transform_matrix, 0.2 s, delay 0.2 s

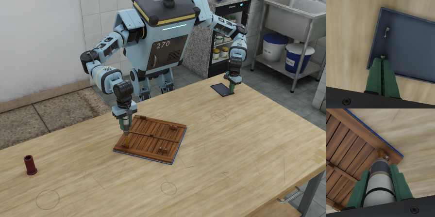R 498 -528 162, 2 0 -100, 2 -100 0, 31. L 365 329 19, 0 0 -100, -100 10 0, 2. Base. Camera 1628 -1096 1143, -67 47 -57, 56 83 3
right matrix: 1.000 0.017 0.019 0.498 0.017 -1.000 0.004 -0.528 0.019 -0.003 -1.000 0.162; gripper: 0.031
left matrix: -0.097 -0.995 0.003 0.365 -0.995 0.097 -0.004 0.329 0.004 -0.003 -1.000 0.019; gripper: 0.002
base: 0.000 0.000 0.000

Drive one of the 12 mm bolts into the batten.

right matrix: 1.000 0.017 0.010 0.497 0.017 -1.000 0.006 -0.529 0.011 -0.006 -1.000 0.177; gripper: 0.001
left matrix: -0.082 -0.997 0.007 0.375 -0.985 0.079 -0.156 0.290 0.155 -0.019 -0.988 0.055; gripper: 0.000
